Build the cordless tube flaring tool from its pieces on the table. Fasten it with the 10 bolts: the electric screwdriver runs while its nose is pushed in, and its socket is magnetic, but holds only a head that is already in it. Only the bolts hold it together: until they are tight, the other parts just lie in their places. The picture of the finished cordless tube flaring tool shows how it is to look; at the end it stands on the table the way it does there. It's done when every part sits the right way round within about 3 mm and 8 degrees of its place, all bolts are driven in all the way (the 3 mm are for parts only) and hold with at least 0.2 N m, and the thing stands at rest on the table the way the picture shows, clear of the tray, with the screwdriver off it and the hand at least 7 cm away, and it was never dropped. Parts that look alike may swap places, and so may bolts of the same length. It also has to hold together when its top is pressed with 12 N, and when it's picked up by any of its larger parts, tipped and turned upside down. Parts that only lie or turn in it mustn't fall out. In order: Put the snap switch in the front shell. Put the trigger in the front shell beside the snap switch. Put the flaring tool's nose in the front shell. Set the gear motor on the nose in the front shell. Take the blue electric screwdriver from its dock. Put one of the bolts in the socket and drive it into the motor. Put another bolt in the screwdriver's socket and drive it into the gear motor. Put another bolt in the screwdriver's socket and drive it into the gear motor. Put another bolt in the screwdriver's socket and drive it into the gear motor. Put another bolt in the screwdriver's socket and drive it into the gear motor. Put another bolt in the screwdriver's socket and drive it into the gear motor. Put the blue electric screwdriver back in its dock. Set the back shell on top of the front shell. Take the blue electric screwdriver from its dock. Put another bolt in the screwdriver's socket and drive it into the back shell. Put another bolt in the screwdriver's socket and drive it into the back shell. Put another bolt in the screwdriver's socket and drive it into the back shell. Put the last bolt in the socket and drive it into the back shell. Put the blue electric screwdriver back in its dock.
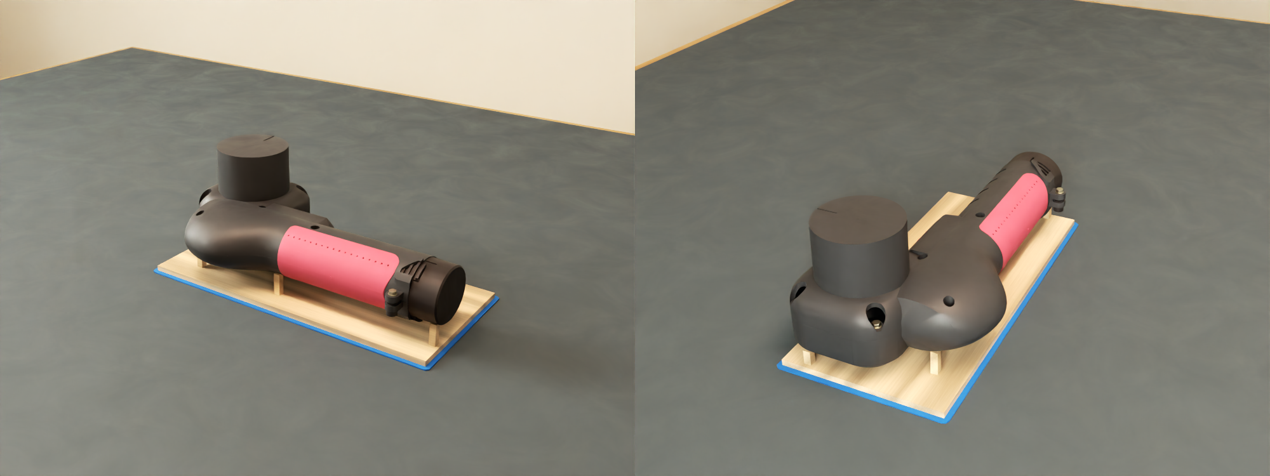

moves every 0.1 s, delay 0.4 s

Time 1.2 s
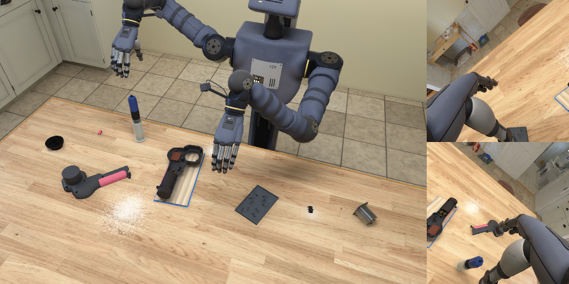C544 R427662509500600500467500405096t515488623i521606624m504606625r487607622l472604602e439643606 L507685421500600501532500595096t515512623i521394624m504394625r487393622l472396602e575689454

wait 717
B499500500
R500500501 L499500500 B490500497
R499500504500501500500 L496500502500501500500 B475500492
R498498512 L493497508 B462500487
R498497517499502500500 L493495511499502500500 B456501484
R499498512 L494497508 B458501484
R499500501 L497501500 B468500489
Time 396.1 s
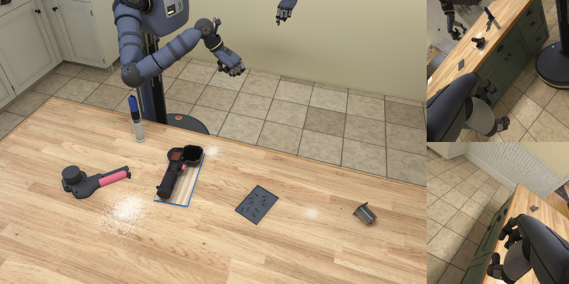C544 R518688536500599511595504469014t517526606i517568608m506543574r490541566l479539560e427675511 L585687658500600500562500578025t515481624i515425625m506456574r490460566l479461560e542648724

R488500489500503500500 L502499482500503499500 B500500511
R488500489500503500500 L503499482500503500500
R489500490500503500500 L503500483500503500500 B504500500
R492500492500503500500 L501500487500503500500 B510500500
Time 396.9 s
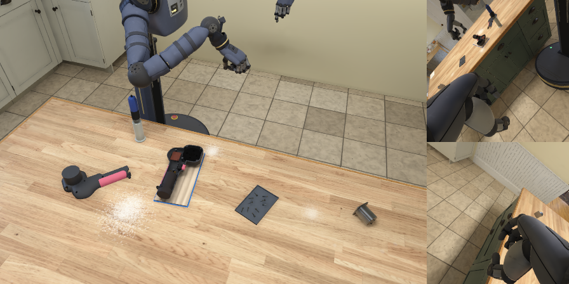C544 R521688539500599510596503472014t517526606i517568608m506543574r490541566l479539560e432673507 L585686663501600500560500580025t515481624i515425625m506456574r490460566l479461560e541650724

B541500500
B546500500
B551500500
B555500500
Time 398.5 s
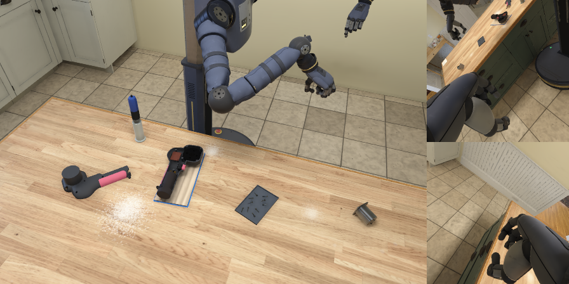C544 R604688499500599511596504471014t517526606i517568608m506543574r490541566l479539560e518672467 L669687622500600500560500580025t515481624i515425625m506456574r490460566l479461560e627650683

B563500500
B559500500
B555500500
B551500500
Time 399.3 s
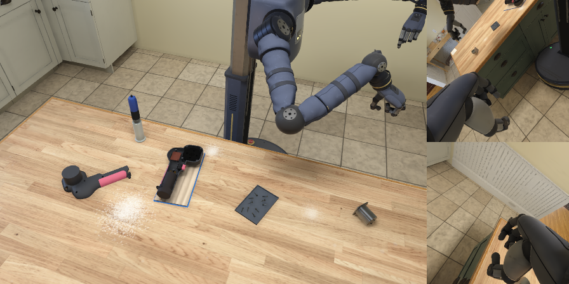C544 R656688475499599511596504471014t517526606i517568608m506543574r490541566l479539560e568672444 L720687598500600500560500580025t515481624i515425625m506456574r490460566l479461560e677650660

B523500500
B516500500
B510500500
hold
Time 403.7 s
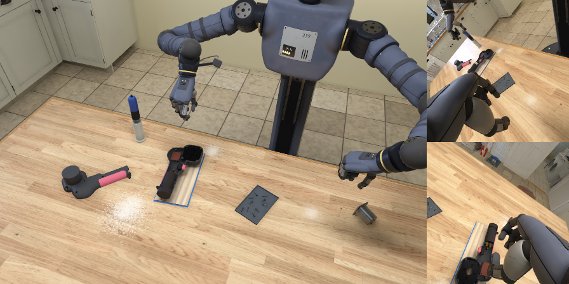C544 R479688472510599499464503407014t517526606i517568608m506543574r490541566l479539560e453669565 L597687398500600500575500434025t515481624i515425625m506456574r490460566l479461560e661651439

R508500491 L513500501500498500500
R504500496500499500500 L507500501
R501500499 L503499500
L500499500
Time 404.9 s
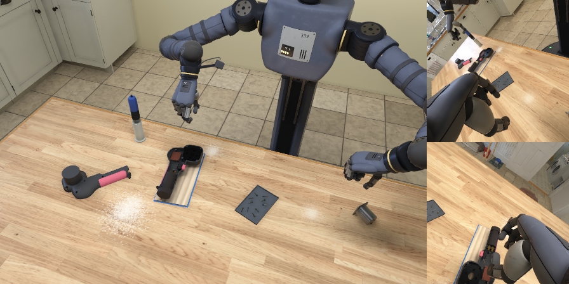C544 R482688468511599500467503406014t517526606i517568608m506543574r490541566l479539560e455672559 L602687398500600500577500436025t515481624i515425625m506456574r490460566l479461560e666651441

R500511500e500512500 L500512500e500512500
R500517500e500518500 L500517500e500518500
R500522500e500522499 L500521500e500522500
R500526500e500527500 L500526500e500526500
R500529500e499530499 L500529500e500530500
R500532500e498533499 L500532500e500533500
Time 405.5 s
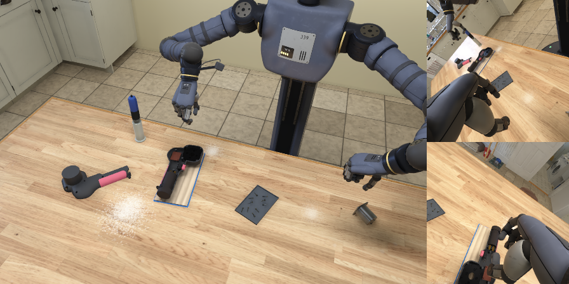C544 R482691468511599500467503406014t517526606i517568608m506543574r490541566l479539560e455674559 L602690398500600500577500436025t515481624i515425625m506456574r490460566l479461560e666654441

R500534500e497535498 L500534500e501535499
R500535500e495537498 L500534500e502535499
R500534500e493537497 L500534500e503535498
R500532501e491536496 L500532500e503534497
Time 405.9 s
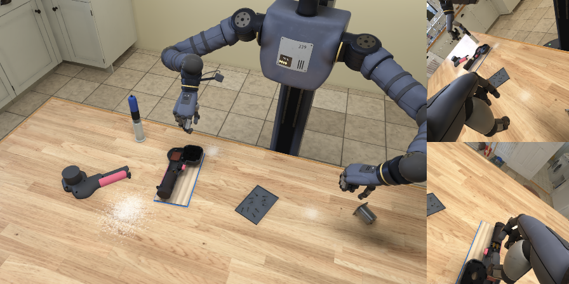C544 R482704468511599500467503406014t517526606i517568608m506543574r490541566l479539560e456689560 L602703398500600500577500436025t515481624i515425625m506456574r490460566l479461560e666669441

R500530501e489535495 L500530500e504532496
R500526500e487532494 L500526500e505529496
R500522500e486529493 L500522500e505525495
R500517501e486524493 L500517500e505520495
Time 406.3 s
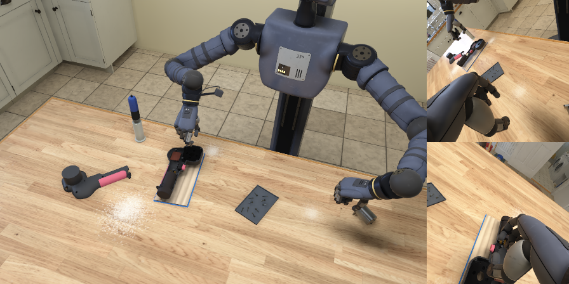C544 R482717468511599500467504406014t517526606i517568608m506543574r490541566l479539560e458700561 L602716398500600500577500436025t515481624i515425625m506456574r490460566l479461560e665680442

R500511501e486518494 L500511500e505514495
R500505501e487511494 Le505507495
Re489505495
L500500500e502501498
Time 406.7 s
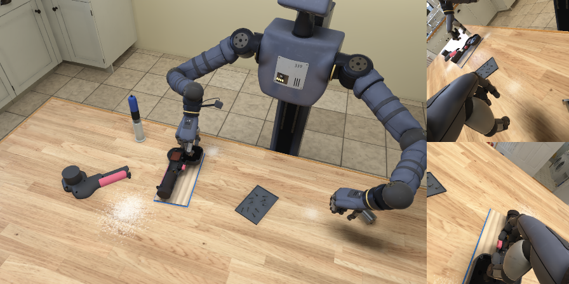C544 R482730468511599500467504406014t517526606i517568608m506543574r490541566l479539560e458713561 L602729398500600500577500436025t515481624i515425625m506456574r490460566l479461560e665694442

hold
R500500500
hold
hold
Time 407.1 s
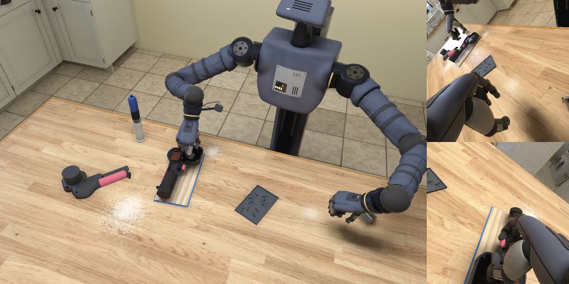C544 R482732468511599500467503406014t517526606i517568608m506543574r490541566l479539560e455716559 L602731398500600500577500436025t515481624i515425625m506456574r490460566l479461560e666696441

hold
hold
hold
hold
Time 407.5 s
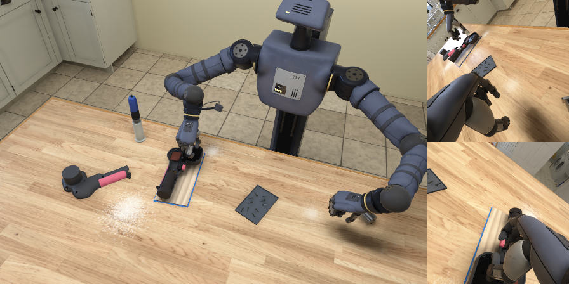C544 R482732468511599500467503406014t517526606i517568608m506543574r490541566l479539560e455716559 L602731398500600500577500436025t515481624i515425625m506456574r490460566l479461560e666696441

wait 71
Lt500502501i500497501m500500503
Lt500511502i502488502m499498518
Lt500521501i504477501m498478541
Lt500526498i506477499m499456545
Lt500521497i506482497m501446532
hold
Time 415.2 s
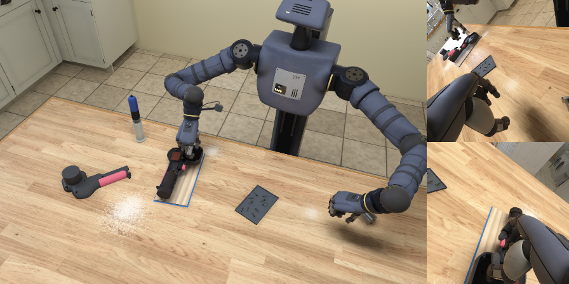C544 R482732468511599500467503406014t517526606i517568608m506543574r490541566l479539560e455717559 L602731398500600500577500436027t515482625i515423626m506457576r490460566l479461560e666696441

Lm502476501
Li501498499
Lm500494499
hold
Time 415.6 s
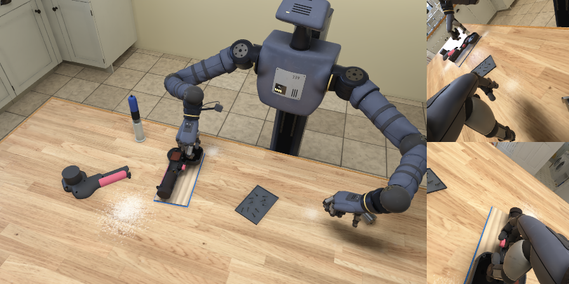C544 R482732468511599500467503406014t517526606i517568608m506543574r490541566l479539560e455717559 L602731398500600500577500436084t515507624i521399626m505418624r490460566l479461560e666696441

hold
hold
hold
hold
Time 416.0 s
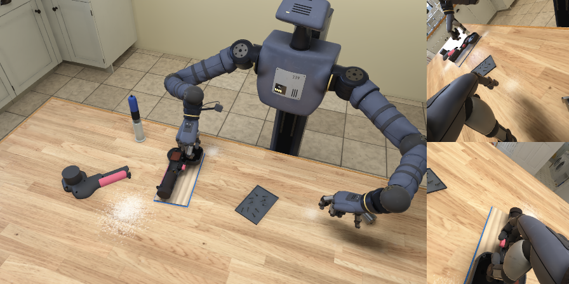C544 R482732468511599500467503406014t517526606i517568608m506543574r490541566l479539560e455717559 L602731398500600500577500436096t515512623i523398625m506394625r490460566l479461560e666696441

L501500501501498500500t500493501i501505500m500508500
L505500502504495500500t500489501i501509500m500512500
L510500503507491499500t500486501m500512500
L515502504511486499500t500487500m500512500
L521503504515482499500t500494500i500506499m500505500
L526504504518478498500t500495500i500502499m500505500
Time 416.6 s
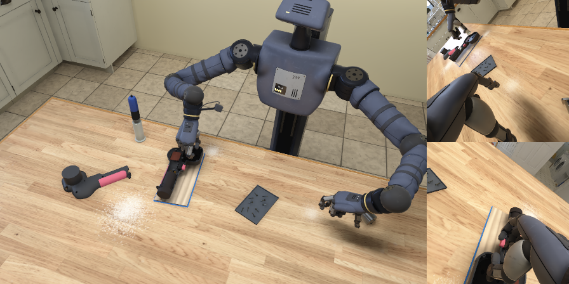C544 R482732468511599500467503406014t517526606i517568608m506543574r490541566l479539560e455717559 L603731399500600502579501439088t515506624i524404627m506401625r490460566l479461560e667696441

L528505505520475498500i500503500m500503500
L528505505521474498500t500497500i500499500m500501500
L529505506521474498500t500490500i499504500m500504500r500500499l500500499
L530505507521474498500t501482499i499508500m500508499r500500497l500500497
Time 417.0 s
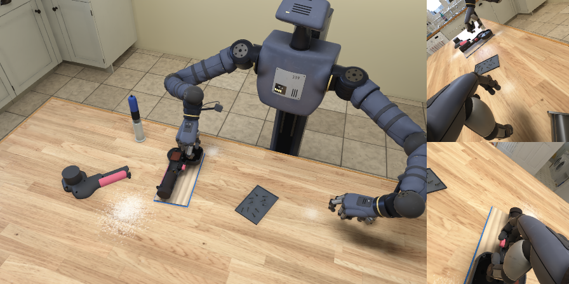C544 R482732468511599500467503406014t517526606i517568608m506543574r490541566l479539560e455717559 L612732401499597524592510463069t515495624i524412626m506411625r490460566l479461560e673697445

L530504507521474498500t501482499i499510500m500509499l501500497
L527504507519476498500t500507500i500499500m500498500r500500501l500500501
L524504506516480498500l500500502
L520504506514483499500i501495500
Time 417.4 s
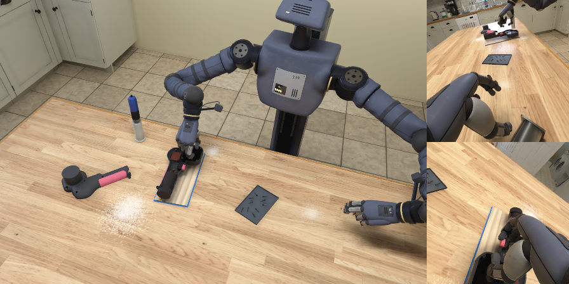C544 R482732468511599500467503406014t517526606i517568608m506543574r490541566l479539560e455717559 L625734405486585551599512506055t515485624i523415625m506416625r490460565l479461559e684697452

L515503504511487499500
L511502503507491499500
L506501501504495499500
L502501501
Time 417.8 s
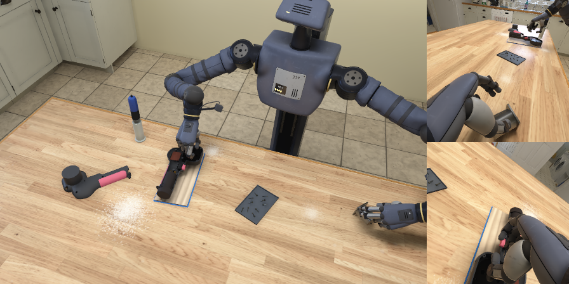C544 R482732468511599500467503406014t517526606i517568608m506543574r490541566l479539560e455717559 L634735408471572563593505537059t515489624i523415626m506415625r490460566l479461559e691695459

hold
L500500500500500500500
hold
hold
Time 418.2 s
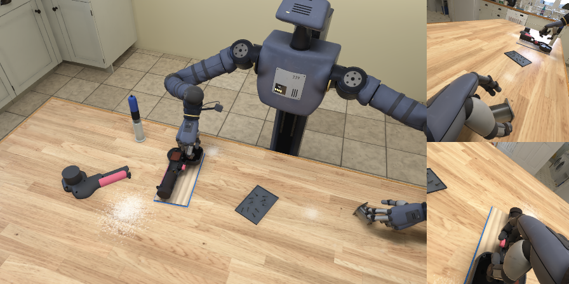C544 R482732468511599500467503406014t517526606i517568608m506543574r490541566l479539560e455717559 L637736409464566566588500548063t515492624i524414626m506414625r490460566l479461559e695693463

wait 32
L499503501
L498508501
L496515502
L493523502
L493525502
L495521501
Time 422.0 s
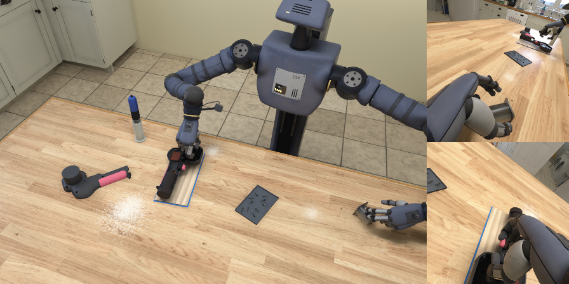C544 R482732468511599500467503406014t517526606i517568608m506543574r490541566l479539560e455717559 L637737409464566566588500548063t515492624i524414626m506414625r490460566l479461559e695694463

L497515501e498501498
L499512501
L501508500
hold
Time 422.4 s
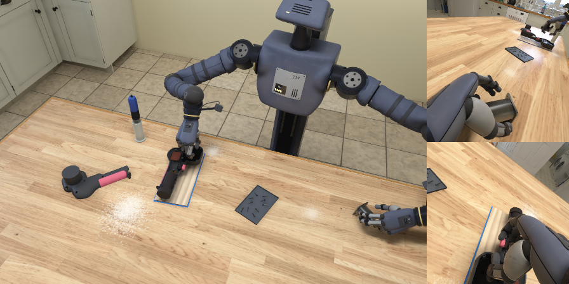C544 R482732468511599500467503406014t517526606i517568608m506543574r490541566l479539560e455717559 L635746410464566566588500548063t515492624i524414626m506414625r490460566l479461559e693697462

hold
hold
hold
hold
